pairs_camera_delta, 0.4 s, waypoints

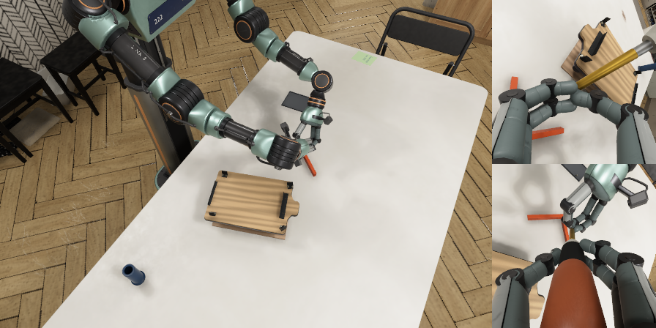R 171 -45 1024, 33 -7 94, 87 -36 -33, 18, tips 0 -22 145, 12 15 146, -12 12 146. L 200 -54 1140, -25 95 19, -81 -10 -57, 0, tips 0 5 129, 12 -4 131, -12 -4 130. Base. Camera 1088, -5 -56 -83

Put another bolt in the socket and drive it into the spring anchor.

R: position x=+1 y=-1 z=+1 rotation rx=-3.0 ry=+0.8 rz=-9.3 grip=-15 thumb thumb_x=+0 thumb_y=+31 thumb_z=-15 index index_x=+0 index_y=-25 index_z=-13 middle middle_x=+0 middle_y=-26 middle_z=-14 | L: position x=+0 y=+0 z=-1 rotation rx=+0.0 ry=+0.1 rz=+0.0 thumb thumb_x=+0 thumb_y=-2 thumb_z=-1 index index_x=+0 index_y=+3 index_z=-1 middle middle_x=+0 middle_y=+2 middle_z=-1 | base forward=+0 left=+0 turn_left=+0.0
